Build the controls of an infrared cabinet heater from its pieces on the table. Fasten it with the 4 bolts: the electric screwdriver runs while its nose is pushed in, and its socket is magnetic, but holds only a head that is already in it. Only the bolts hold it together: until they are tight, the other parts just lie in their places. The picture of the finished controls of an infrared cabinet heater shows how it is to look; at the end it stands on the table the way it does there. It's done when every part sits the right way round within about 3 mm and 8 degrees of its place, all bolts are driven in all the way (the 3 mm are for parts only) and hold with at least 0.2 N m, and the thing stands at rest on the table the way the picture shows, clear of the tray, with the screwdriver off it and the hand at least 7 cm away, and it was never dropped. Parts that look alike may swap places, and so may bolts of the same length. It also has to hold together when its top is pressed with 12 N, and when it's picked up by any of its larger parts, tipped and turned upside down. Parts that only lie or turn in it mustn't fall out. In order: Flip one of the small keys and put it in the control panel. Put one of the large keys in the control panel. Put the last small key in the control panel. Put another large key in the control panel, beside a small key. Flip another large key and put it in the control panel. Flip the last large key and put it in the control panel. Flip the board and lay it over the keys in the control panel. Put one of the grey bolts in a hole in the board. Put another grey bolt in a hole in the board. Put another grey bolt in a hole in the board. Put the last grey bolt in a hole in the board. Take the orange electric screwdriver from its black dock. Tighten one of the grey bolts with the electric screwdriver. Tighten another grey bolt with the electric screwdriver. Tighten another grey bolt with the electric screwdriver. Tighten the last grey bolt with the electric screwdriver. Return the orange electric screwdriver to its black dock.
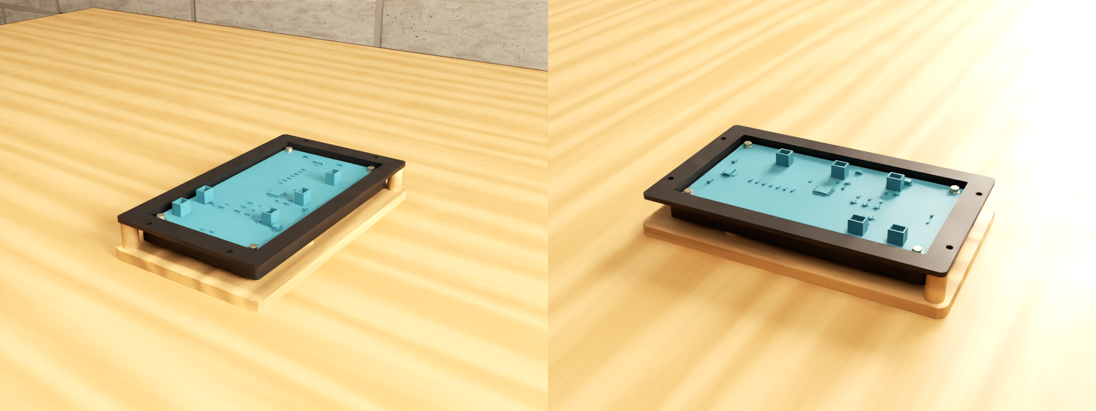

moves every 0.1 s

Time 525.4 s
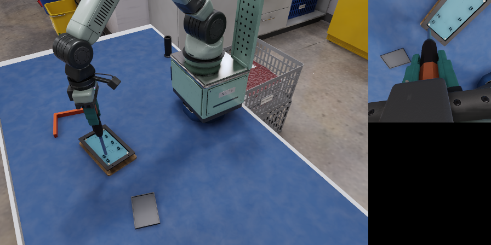C544 R432652412501600500491500600027e475547462

R501511500
hold
hold
hold
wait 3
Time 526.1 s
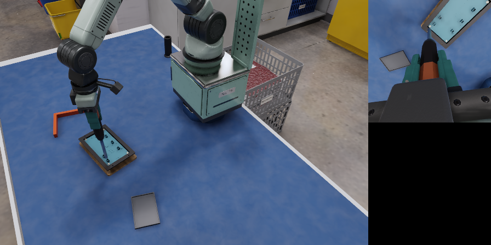C544 R432655412500600500491500600027e475547461

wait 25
R500500500
R500502501
R500504501
R500505501
R500506500
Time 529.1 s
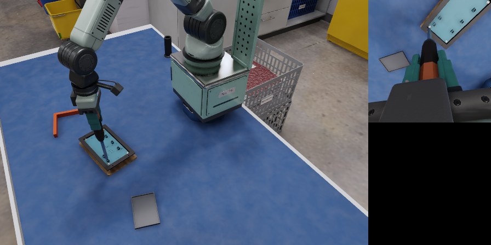C544 R432657412500600500491500600027e474548461

R500506500
R500505500
R499504501
R499505501
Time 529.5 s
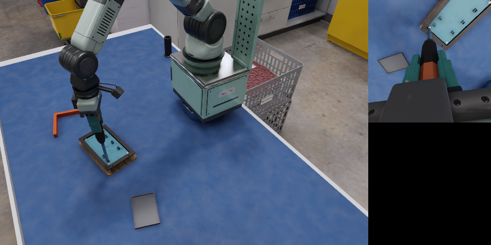C544 R432660412500600500491500600027e474549460

R500505500
R501505500
R501505500
R500505500
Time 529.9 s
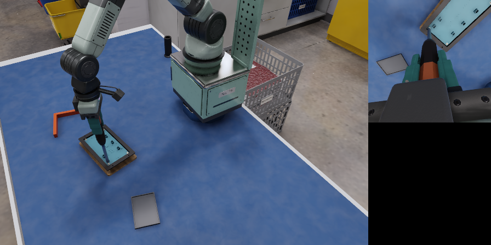C544 R432662412500600500491500600027e473550459

R501504500
R501503500
R500503500
R500502500
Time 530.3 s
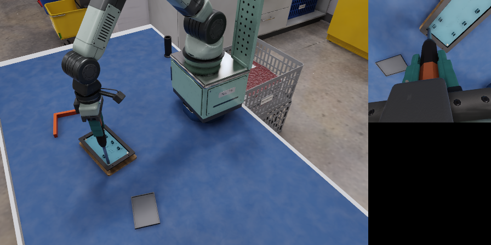C544 R432664412500600500491500600027e472551459

R500501500
hold
R500502501
R500502501
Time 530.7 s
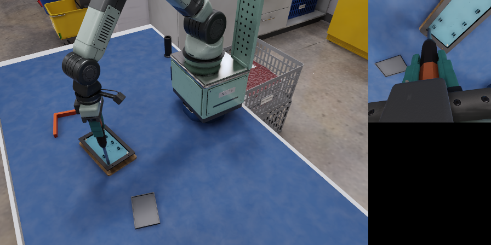C544 R432665412500600500491500600027e472551458

R500503500
R500504500
R500505500
hold
